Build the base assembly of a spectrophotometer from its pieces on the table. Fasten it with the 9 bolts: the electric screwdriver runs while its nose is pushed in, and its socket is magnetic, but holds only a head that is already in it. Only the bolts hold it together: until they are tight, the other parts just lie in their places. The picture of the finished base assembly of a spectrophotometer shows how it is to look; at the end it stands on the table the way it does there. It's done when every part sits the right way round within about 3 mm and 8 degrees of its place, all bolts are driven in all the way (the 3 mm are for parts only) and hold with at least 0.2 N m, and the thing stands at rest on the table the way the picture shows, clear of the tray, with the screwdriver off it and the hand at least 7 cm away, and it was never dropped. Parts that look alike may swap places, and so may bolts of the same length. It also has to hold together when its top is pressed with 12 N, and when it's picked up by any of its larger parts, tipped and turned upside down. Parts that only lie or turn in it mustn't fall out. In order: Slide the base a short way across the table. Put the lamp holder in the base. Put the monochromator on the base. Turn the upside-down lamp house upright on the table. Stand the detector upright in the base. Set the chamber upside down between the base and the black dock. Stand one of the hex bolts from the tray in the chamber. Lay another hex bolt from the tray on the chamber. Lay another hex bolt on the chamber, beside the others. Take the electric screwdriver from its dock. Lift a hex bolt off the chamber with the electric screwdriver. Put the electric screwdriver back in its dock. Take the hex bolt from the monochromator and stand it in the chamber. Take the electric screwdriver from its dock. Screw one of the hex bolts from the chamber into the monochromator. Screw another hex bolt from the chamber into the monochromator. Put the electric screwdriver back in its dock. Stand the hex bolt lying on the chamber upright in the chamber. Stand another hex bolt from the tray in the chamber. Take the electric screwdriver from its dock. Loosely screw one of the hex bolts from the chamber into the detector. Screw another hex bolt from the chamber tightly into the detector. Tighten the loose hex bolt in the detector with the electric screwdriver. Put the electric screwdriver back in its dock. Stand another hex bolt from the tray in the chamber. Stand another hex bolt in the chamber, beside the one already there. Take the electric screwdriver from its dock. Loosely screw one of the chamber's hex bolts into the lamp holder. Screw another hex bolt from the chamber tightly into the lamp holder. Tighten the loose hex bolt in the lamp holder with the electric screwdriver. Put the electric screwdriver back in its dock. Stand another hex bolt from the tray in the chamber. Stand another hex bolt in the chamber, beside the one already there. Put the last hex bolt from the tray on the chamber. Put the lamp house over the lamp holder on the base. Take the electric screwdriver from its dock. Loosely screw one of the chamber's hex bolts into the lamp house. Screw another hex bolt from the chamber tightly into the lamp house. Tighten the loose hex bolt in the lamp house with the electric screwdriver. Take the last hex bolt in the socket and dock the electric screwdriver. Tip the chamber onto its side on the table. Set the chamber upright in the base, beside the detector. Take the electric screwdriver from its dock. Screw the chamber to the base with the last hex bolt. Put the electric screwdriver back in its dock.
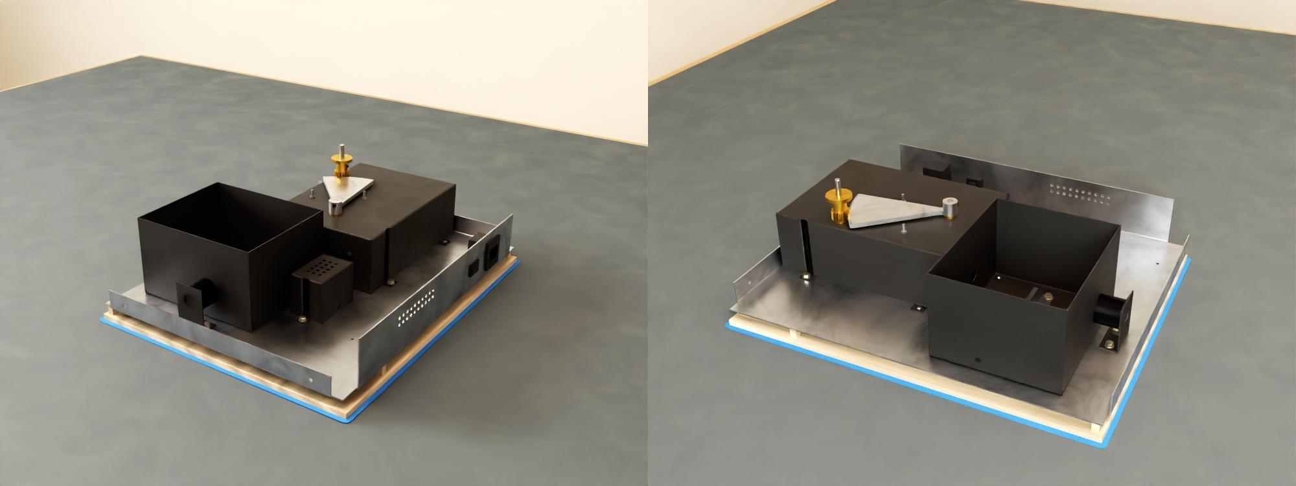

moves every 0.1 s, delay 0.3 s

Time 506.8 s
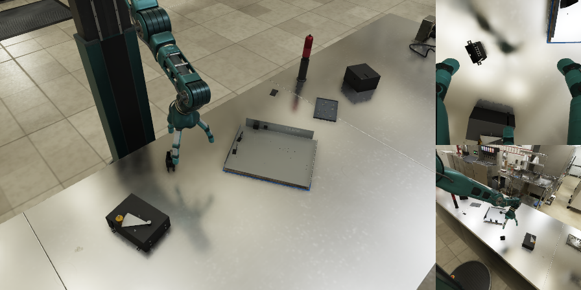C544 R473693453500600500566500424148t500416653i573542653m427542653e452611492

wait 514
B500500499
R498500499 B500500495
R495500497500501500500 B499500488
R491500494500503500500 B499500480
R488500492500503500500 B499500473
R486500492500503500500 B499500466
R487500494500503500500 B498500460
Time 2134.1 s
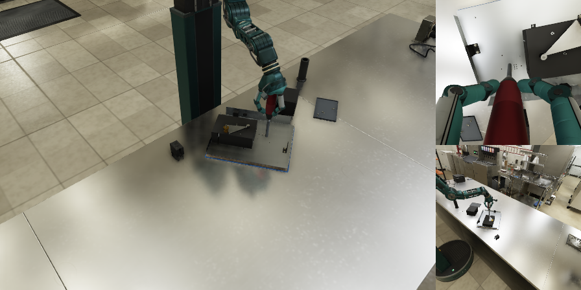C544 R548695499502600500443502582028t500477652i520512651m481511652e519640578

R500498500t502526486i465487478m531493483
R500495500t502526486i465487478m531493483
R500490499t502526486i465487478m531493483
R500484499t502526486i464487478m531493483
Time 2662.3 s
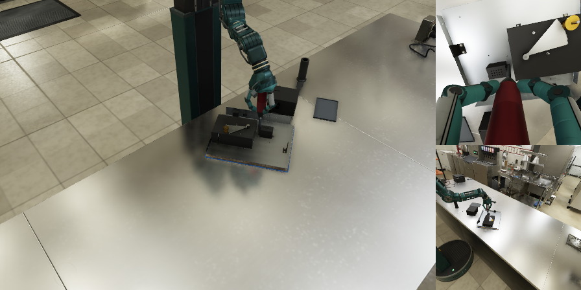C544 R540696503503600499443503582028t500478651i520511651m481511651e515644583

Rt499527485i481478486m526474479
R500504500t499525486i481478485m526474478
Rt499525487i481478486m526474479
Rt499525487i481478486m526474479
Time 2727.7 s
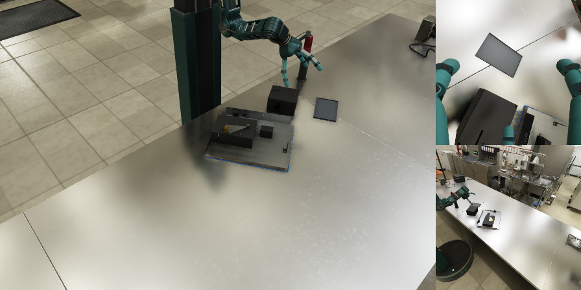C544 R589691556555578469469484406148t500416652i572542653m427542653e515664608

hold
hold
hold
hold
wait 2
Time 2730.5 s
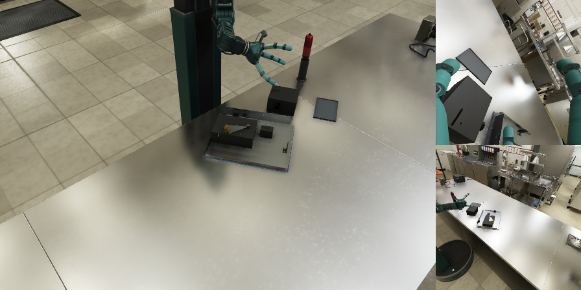C544 R562688558591521463474458413148t500416652i572542653m427542653e509664630

R489548500495498494500
R491545500496498495500e494504467
R493536500497498497500
R495525501498498499500
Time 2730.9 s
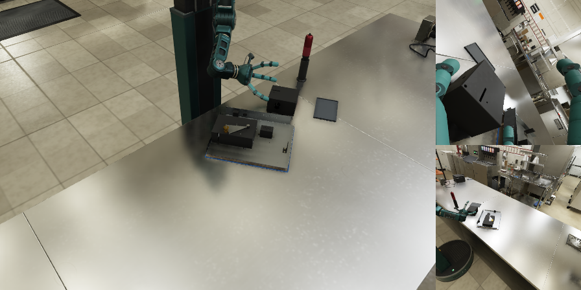C544 R556708558594504466472452417148t500416652i572542653m427542653e509665620

R498512501
hold
hold
R500500501
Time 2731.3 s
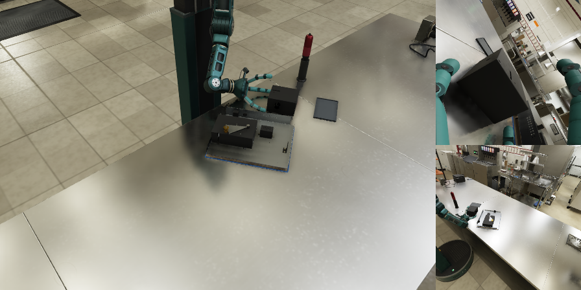C544 R554719559595499468472450418148t500416652i572542653m427542653e506665609

hold
hold
hold
hold
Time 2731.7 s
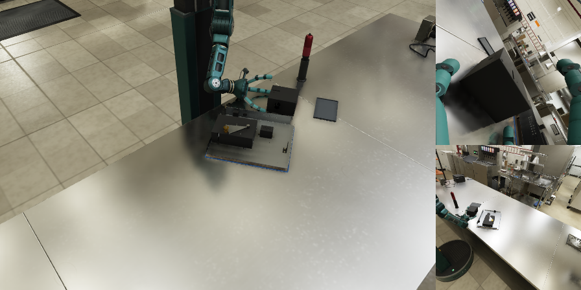C544 R554720559595500468473450418148t500416652i572542653m427542653e506665609

R500500500
hold
hold
hold
hold
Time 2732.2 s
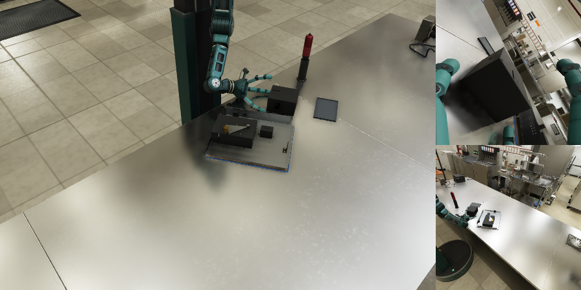C544 R554720559595500468473450418148t500416652i572542653m427542653e506665609

hold
hold
hold
hold
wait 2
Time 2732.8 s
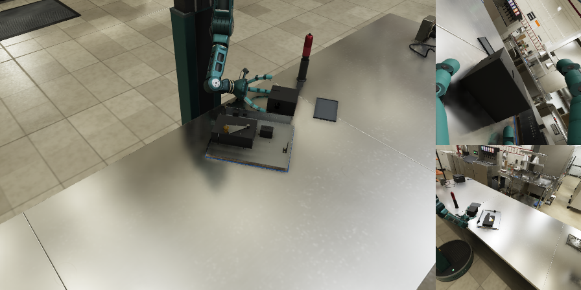C544 R554720559595500468473450418148t500416652i572542653m427542653e506665609

hold
hold
hold
hold
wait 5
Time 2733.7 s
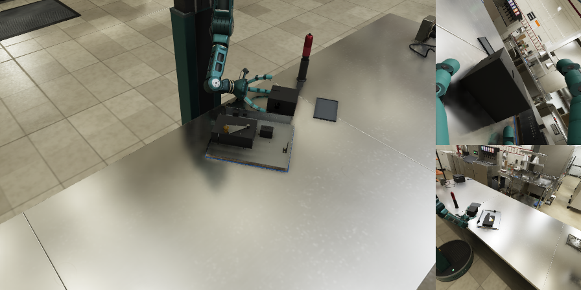C544 R554720559595500468473450418148t500416652i572542653m427542653e506665609

hold
hold
hold
hold
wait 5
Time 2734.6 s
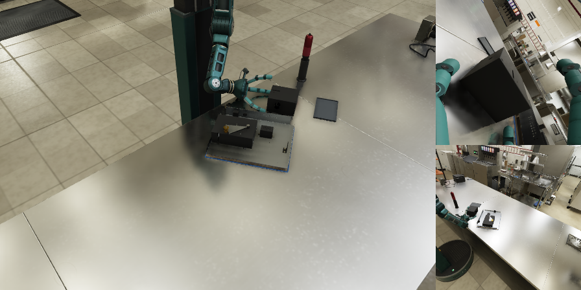C544 R554720559595500468473450418148t500416652i572542653m427542653e506665609

hold
hold
hold
hold
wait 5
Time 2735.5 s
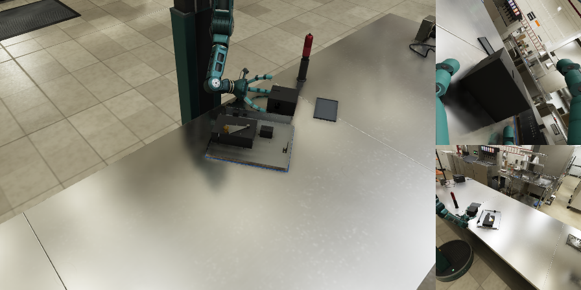C544 R554720559595500468473450418148t500416652i572542653m427542653e506665609

hold
hold
hold
hold
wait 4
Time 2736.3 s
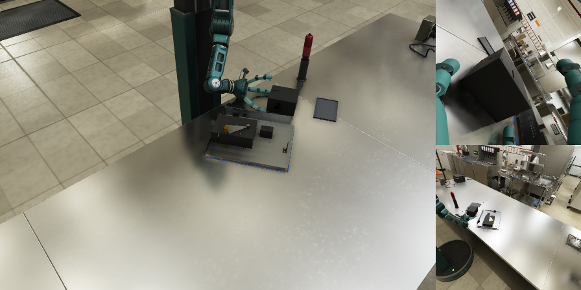C544 R554720559595500468473450418148t500416652i572542653m427542653e506665609

hold
hold
hold
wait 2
R503500499
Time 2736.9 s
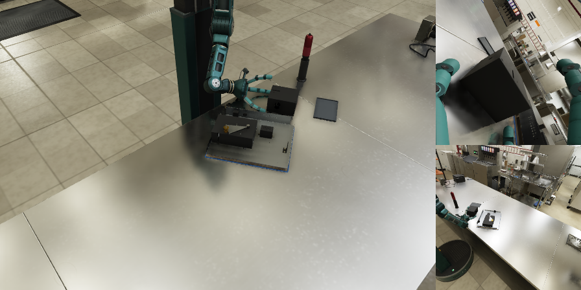C544 R554720559595500468473450418148t500416652i572542653m427542653e506665609

R509500498
R511500497501501500500
R511501497
R509500498500500500500
R507500498
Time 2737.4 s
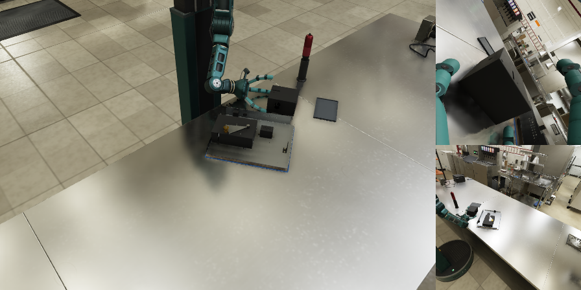C544 R556720558595500468472450418148t500416652i572542653m427542653e507665609

R505500498
R502500499
hold
hold
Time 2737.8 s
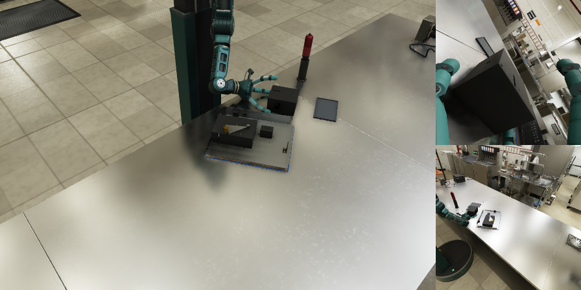C544 R560720557595500468472450418148t500416652i572542653m427542653e507665608

hold
Rt500502500i499500500m501499500
Rt500506500i496498500m504498500
hold
Rt500504500i497498499m503498499
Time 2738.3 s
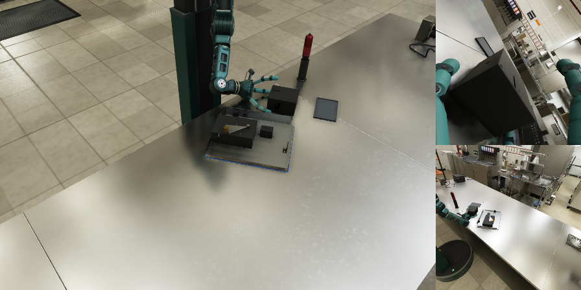C544 R560720557595500468472450418146t500419652i571541653m429541653e507665608

Rt500503500i497498499m503498499
Ri497498500m504498500
Rt500502500i496498500m505497500
Rt500502500i496497500m505497500
Rt500503500i496498500
Rt500503500i496498500m504497500
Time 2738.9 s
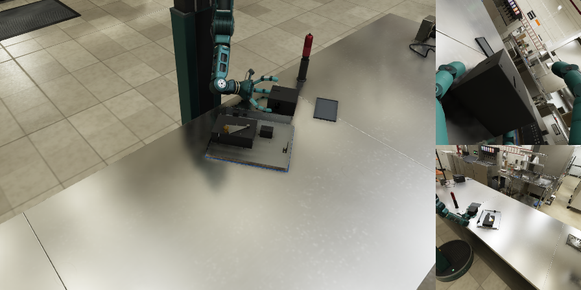C544 R560720557595500468472450418133t500425653i565538653m435537652e507665608

Rt500503500i496498500m505497500
Rt500503500i496498500
Rt500503500i496498500m500500501
Rt500504500i496497500m499500500
Ri496497500
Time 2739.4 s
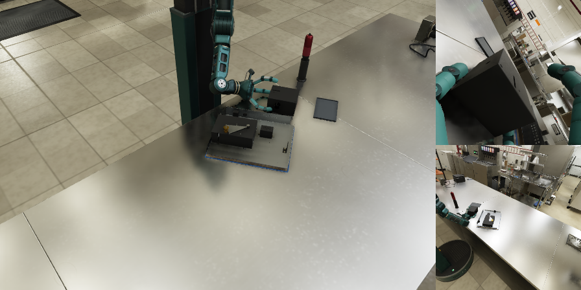C544 R560720557595500468472450418122t500429653i559534652m440534652e507665608

Rt500504500i496497500
Rt500503500i496497500
Rt500503500i496497500
Rt500498500i495497500
Ri495497500
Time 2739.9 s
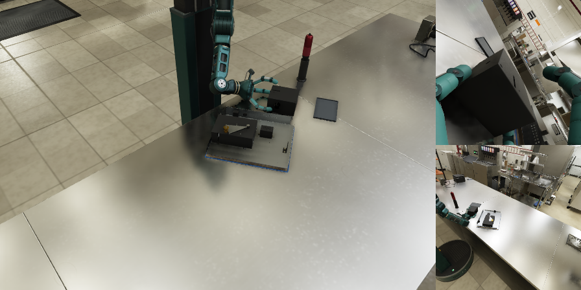C544 R560720557595500468472450418115t500434653i554531652m440535652e507665608

Ri495497500
Ri496497500
Ri496497500
Ri496497500
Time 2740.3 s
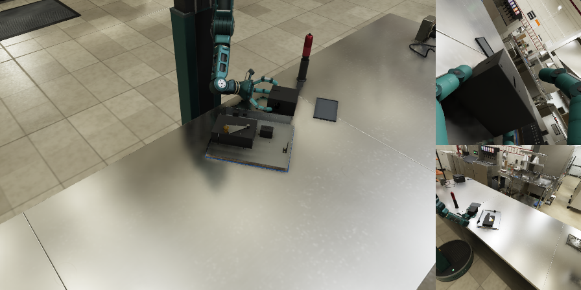C544 R560720557595500468472450418111t500433653i548528652m439535652e507665608

Ri496497500
Ri496497500
Ri496498500
Ri496498500
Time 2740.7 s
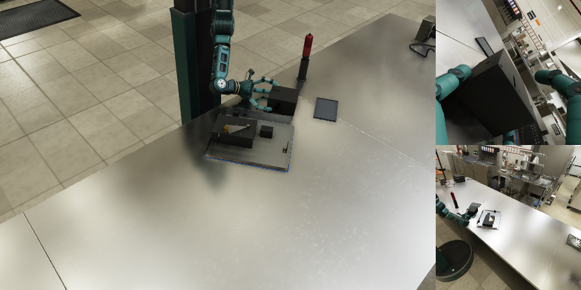C544 R560720557595500468472450418108t500432653i543525652m440535652e507665608

Ri496498500
Ri496498500
Ri496498500
Ri496498500
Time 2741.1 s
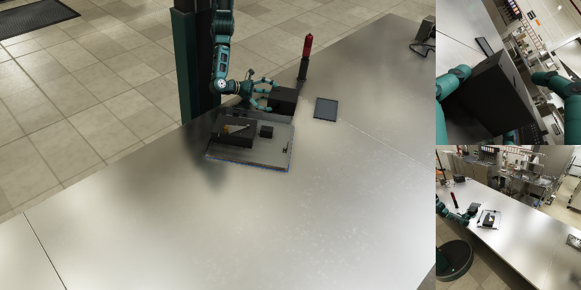C544 R560720557595500468472450418105t500432653i539522652m440535652e507665608

Ri496498500
Ri496498500
Ri496497500
Ri496497500
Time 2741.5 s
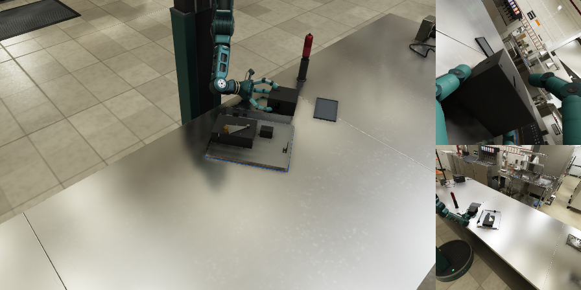C544 R560720557595500468472450418102t500432653i535520652m440535652e507665608

Ri496498500
Ri496498500
Ri496498500
Ri496498500
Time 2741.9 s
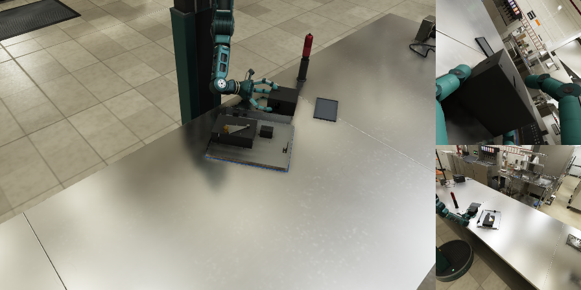C544 R560720557595500468472450418098t500432652i530517652m440535652e507665608

Ri496498500
Ri496498500
Ri496498500
Ri496498500
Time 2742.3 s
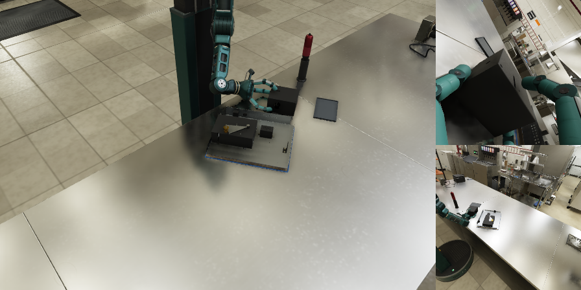C544 R560720557595500468472450418095t500432652i526515652m440535652e507665608

Ri496498500
Ri496498500
Ri496497500
Rt500512500i495497497m507496501
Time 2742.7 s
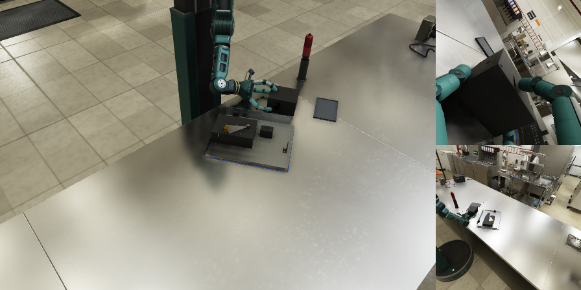C544 R560720557595500468472450418091t500432652i521512652m440535652e507665608

Rt500524499i482490490m523487501
Rt500534496i471483480m538478497
Rt500536495i468481476m543475494
Ri468482477
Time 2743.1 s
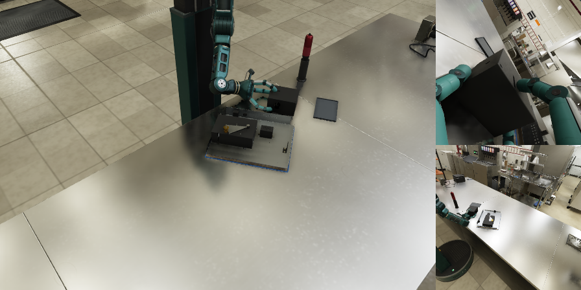C544 R560720557595500468472450418087t500436652i519511652m441534652e507665608

hold
Ri469483478
Rm542476494
Ri469483478
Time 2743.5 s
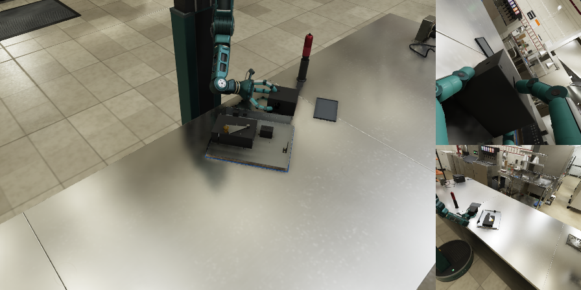C544 R560720557595500467472450418083t500438652i518510652m442534652e507665609

Ri469483478
Ri469483478m543477494
Ri469483478m543477494
R499500500i469483478m543477494
R499497500i469483478m543477493
R500492500i469484479m543477494
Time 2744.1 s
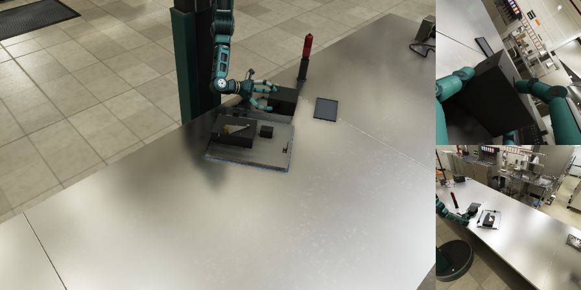C544 R560720557595500467472450418083t500438652i518510652m442534652e507665609

R500487499i470484479m543477494
R499484500i470484479m543477494
R499483500i470484479m543477494
R500484501i470484479m543477494
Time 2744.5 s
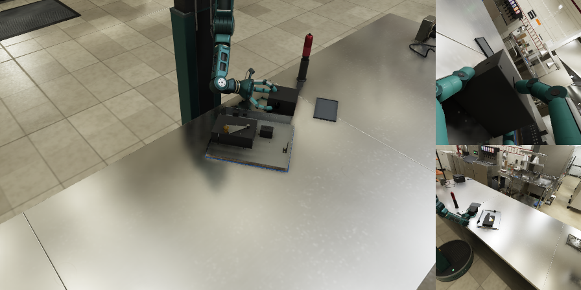C544 R560718557595501468472450418083t500438652i517510651m442534652e507666612

R501490500i470485479m543478494
Ri470485479m543478494
Ri469485479m543478494
Ri469485480m543478494
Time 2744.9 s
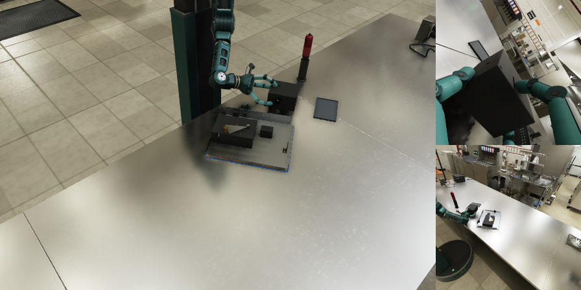C544 R560711557595501468473450418083t500438652i517510651m442534652e508666616

Ri469485480m543478494
R499496500i469485480m543478494
R499489500i469485479m543478494e500490500
R500482500i469486479m543478494e500480498
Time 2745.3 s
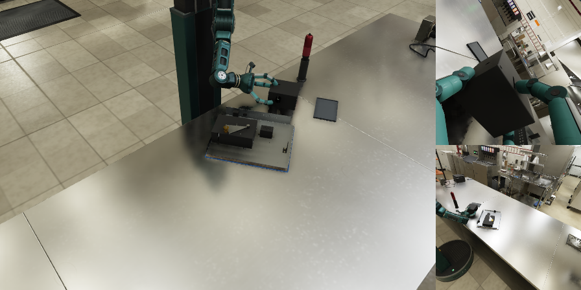C544 R560711557595501468472450418083t500438652i517510652m442534652e508666616

R500476500i469486479m543478494e500473498
R500472500i469486479m543479494e500472499
R500471501i469486479m543479494e500470499
R500473501i469486480m543479494e500469498
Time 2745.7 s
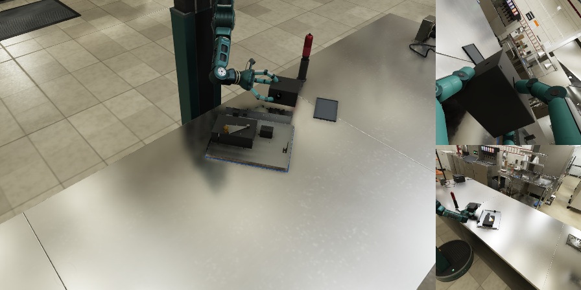C544 R560704557595501468472450418083t500438652i517510652m442534652e508659616

R500477501i469486480m543479494e500471497
R500484500i469486480m543479494e500477496
R500493500i469486480m543479494
Ri469487480m543479494
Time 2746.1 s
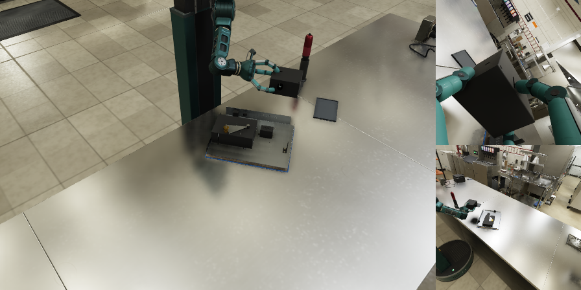C544 R560693557595501468473450418083t500438652i517510652m441534652e508649617

Ri469487480m543479494
Ri469487480m543479494
Ri469487480m543480494
Ri469487480m544480494
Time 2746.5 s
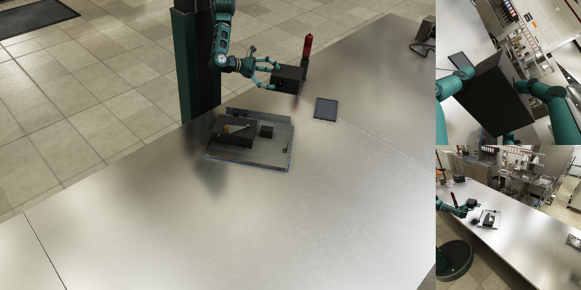C544 R560691557595501468472450418083t500438652i517510652m441534652e508646616

Ri469487480m544480494
Rt500534496i469487480m544480494
Ri469487480m544480494
Ri469487480m544480494
Ri469488480m544480494
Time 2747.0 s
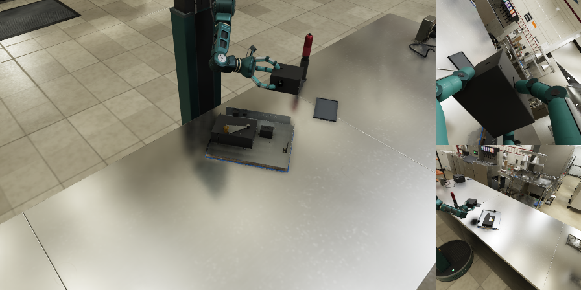C544 R560691557595501468472450418083t500438652i517510652m442534652e508646616

Ri469488480m544480494
Rt500533496i469488480m544480494
Ri469488480m544480494
Ri469488480m544480494
Ri469488480m544480494
Ri469488480m544480493
Ri469488480m544480493
Ri469488480m544480493
Ri469488480m544480493
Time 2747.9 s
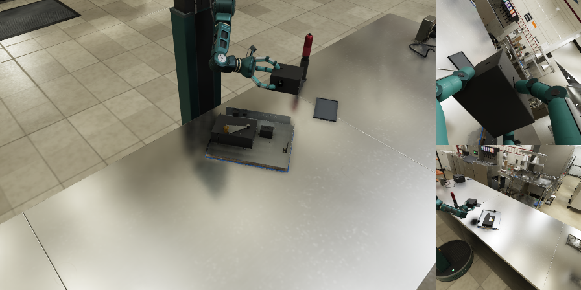C544 R560691557595501468472450418083t500438652i517510652m442534652e508646616

R501499500500500501500i469488480m544480493
R503500499502501504500i469488480m544480493
R505500497505502507500i469488480m544480493
R507500496507502510500i469488480m544480493
R509500495508503513500i469488480m544480493
